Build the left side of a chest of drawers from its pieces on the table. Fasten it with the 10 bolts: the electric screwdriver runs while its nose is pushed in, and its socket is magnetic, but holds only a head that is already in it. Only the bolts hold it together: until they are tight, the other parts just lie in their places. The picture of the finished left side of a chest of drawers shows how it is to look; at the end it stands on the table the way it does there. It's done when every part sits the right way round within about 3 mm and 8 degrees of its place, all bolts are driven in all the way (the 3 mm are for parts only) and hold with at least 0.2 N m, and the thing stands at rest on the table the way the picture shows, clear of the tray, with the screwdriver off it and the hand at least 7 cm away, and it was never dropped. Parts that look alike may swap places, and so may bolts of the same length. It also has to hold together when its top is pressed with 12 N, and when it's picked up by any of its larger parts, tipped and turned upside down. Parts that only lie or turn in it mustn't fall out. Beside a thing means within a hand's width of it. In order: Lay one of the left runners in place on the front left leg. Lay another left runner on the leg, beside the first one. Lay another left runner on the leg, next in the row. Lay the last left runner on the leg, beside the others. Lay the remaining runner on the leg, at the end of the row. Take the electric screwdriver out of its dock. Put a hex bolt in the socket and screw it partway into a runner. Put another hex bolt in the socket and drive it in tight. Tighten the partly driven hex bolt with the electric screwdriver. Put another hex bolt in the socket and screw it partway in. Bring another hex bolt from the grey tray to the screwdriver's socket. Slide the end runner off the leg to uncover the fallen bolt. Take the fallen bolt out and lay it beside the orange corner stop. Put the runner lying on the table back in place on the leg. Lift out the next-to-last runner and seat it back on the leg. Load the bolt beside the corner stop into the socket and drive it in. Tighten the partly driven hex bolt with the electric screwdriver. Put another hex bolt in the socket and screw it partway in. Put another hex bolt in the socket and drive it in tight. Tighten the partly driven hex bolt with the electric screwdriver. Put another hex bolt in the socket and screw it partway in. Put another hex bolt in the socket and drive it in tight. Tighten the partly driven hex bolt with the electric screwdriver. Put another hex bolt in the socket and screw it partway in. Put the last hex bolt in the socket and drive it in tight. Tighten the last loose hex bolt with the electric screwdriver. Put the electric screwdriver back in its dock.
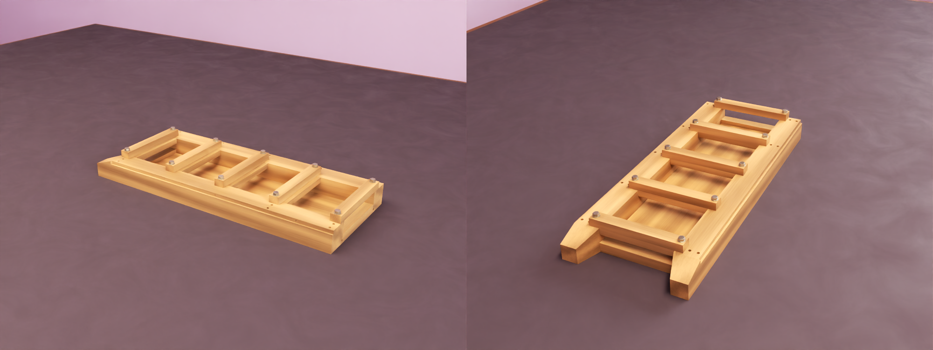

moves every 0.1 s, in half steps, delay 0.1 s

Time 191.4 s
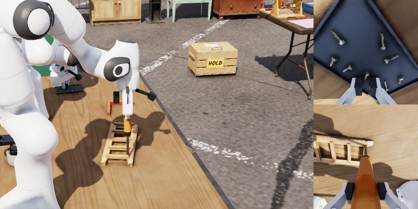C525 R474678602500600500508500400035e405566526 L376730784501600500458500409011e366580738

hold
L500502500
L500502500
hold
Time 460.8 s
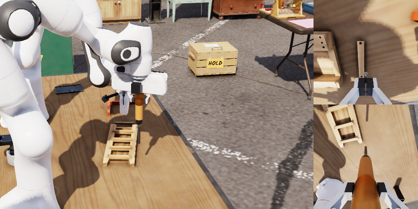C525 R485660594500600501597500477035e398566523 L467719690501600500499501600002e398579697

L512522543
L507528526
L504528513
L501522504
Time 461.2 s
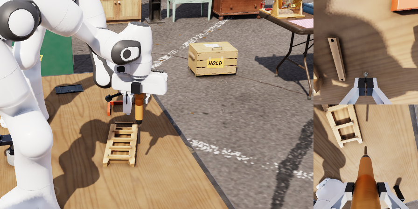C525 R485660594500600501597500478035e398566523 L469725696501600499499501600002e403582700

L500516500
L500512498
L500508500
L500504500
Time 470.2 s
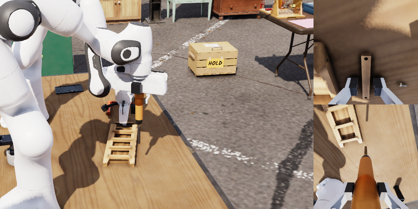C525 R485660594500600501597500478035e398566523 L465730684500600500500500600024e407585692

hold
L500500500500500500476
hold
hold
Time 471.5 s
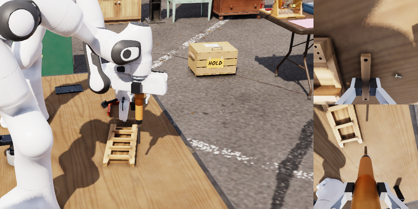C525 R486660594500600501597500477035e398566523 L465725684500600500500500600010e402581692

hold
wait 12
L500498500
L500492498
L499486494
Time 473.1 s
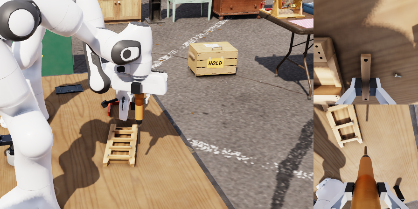C525 R485660594500600501597500478035e398566523 L465725684500600500500500600010e402581692

L499484484
L499486471
L500488459500498500500
L501494453
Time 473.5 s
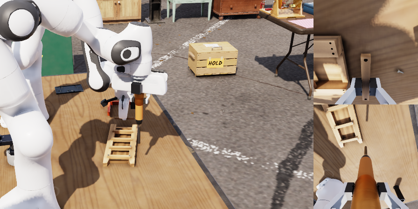C525 R485660594500600501597500477035e398566523 L465722679500600500500500600010e399579690

L502500456
L500504467
L500502478498500500500
L502502488
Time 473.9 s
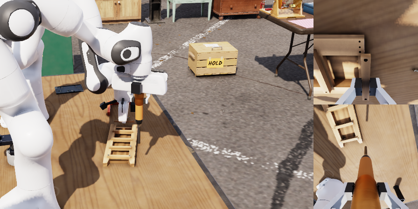C525 R485660594500600501597500478035e398566523 L465722671500600500499500600010e400580688

hold
L500500500
hold
hold
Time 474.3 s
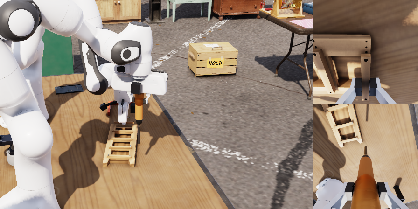C525 R485660594500600501597500478035e398566523 L465722670500600499499501600010e400580688

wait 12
L500502500
L500506500
L500510500502500498500
L500510500
L498508500
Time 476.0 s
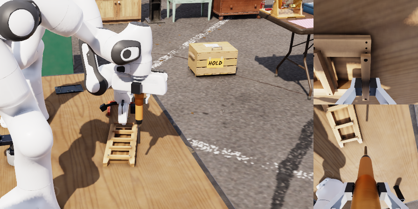C525 R485660594500600501597500477035e398566523 L465723670501600500499500600010e401581687

L498508500
L500506500
hold
L500502500
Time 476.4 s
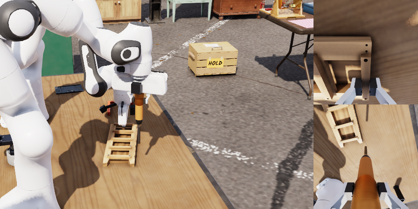C525 R485660594500600501597500478035e398566523 L465724670501600500499500600010e402582687

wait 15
L500502500500500502515
L500502500500500502514
L500500500
L500494500
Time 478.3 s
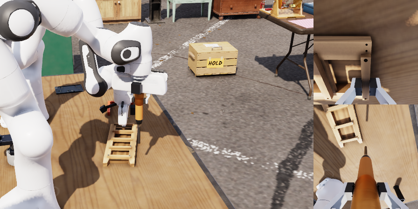C525 R485660594500600501597500478035e398566523 L465724670501600500499500600019e402582687

L501488496
L500482488
L499482475500500500506
L500482459
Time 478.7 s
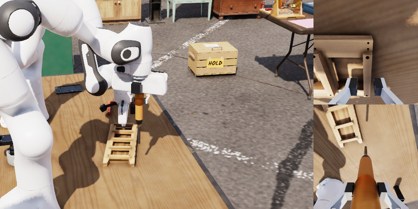C525 R485660594500600501597500477035e398566523 L465722668500600500499500600024e400580686

L500490447
L500496445
L500500449
L501502464500502500500
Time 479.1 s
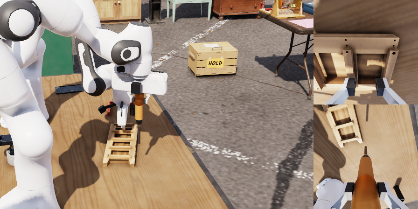C525 R485660594500600501597500478035e398566523 L465720657501600500499500600030e399580682

L500502480
L500500492
hold
hold
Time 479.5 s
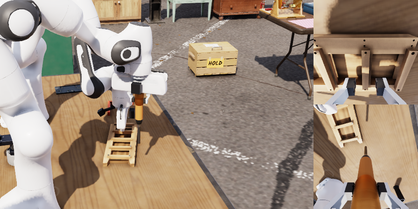C525 R485660594500600501597500477035e398566523 L465720653500600500500500600030e400581681

hold
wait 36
L500504500
L500512502
L500518502
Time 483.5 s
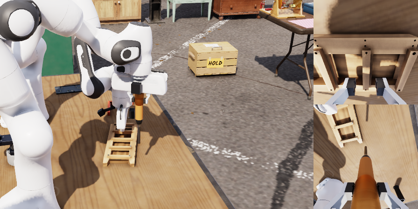C525 R485660594500600501597500477035e398566523 L465721653500600500500500600030e400581681

L500520502
L500518500
L500514500
L500510500
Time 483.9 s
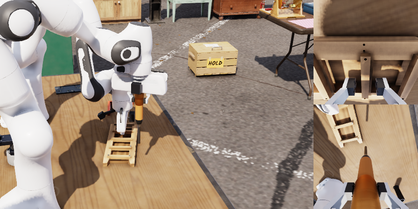C525 R485660594500600501597500478035e398566523 L465725653500600500500500600030e403583680

L500506500
L500504500
hold
L500500500500500500470
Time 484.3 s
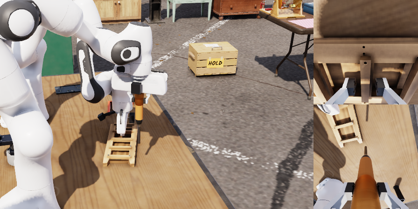C525 R485660594500600501597500478035e398566523 L465726653500600500500500600030e404584680

L500500500
hold
hold
hold
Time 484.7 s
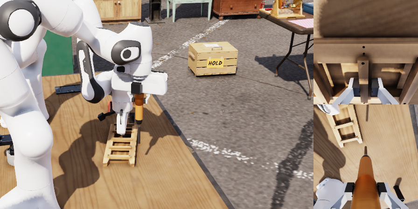C525 R485660594500600501597500477035e398566523 L465726653500600500500500600016e404584680

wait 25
L500500500500500500514
L500500500500500500513
hold
hold
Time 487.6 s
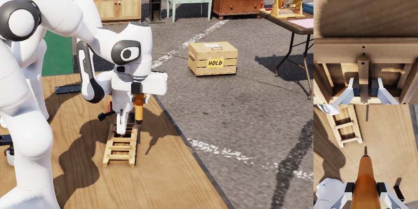C525 R485660594500600501597500478035e398566523 L465726653500600500500500600029e404584680

L500498500
L500492500
L500482500500500500482
L502468502500498500500
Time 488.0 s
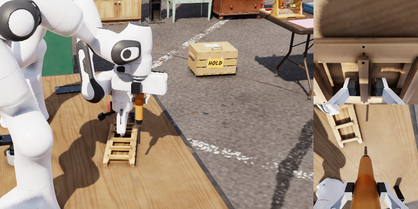C525 R485660594500600501597500478035e398566523 L465725653500600500500500600021e403583680

L501450506500496500500
L502432511500492500497
L502416513500490500500
L503408517500488502500
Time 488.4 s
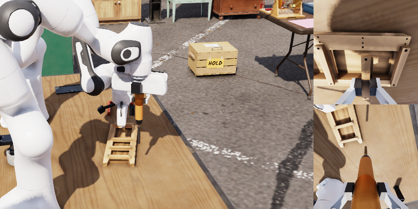C525 R486660594500600501597500477035e398566523 L465713655501600500496500600011e392576684

L506404520500486502500
L508404524500484502500
L507404528500482500500
L506402530502480500500
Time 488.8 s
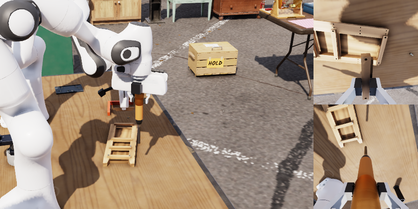C525 R485660594500600501597500478035e398566523 L466693659501600499485501599011e376569688

L505404536502476502500
L508412544500470502500
L509430557500462502500
L507450567500456502500
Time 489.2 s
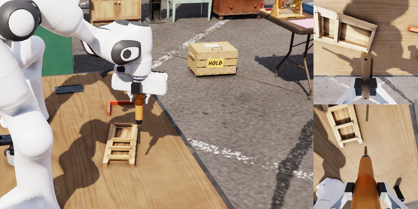C525 R485660594500600501597500478035e398566523 L468673668501600500466501594011e364567691

L508478575502452500500
L506510573502452500500
L505540568500456500500
L504562562500460500500
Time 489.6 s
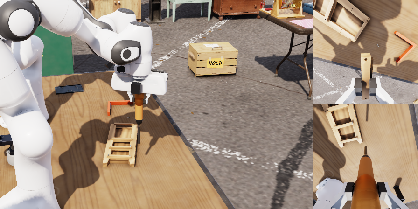C525 R485660594500600501597500477035e398566523 L469671683501600500435500576011e364567693

L502576551500468500500
L500590541500476500500
L499596535502480500500
L499598528502482500500
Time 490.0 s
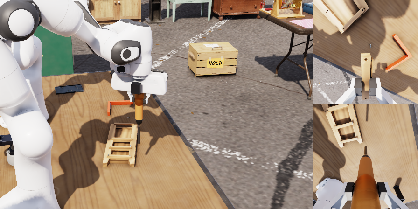C525 R485660594500600501597500478035e398566523 L470688694500600500419500559011e376569694

L499600524500486498500
L502600523500488498500
L502598521500488498500
L503592517500490498500
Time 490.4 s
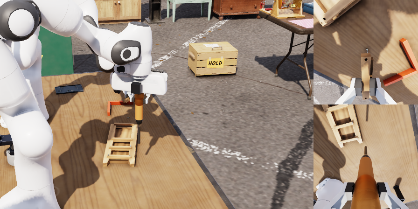C525 R485660594500600501597500477035e398566523 L470709699500600500413500549011e393576696

L500580510500492498500
L501562504
L502542502500498498500
L500526500
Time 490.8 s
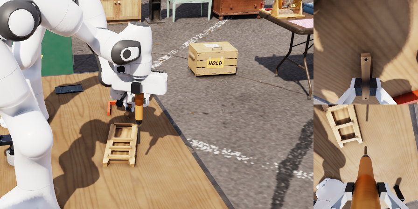C525 R485660594500600501597500478035e398566523 L470725701500600500411500545011e405583697

L500514498
L500506498
hold
hold
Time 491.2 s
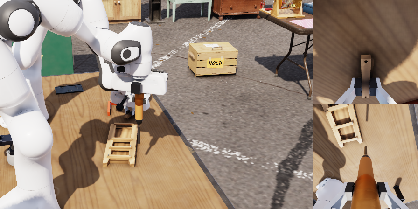C525 R485660594500600501597500477035e398566523 L470727701501600500410501544011e406584697

hold
hold
hold
hold
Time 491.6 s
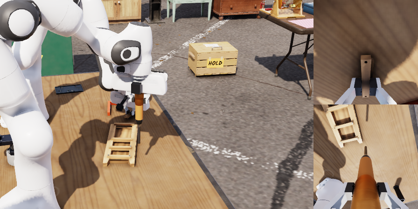C525 R485660594500600501597500477035e398566523 L470727701501600500410501544011e406584697

hold
hold
hold
hold
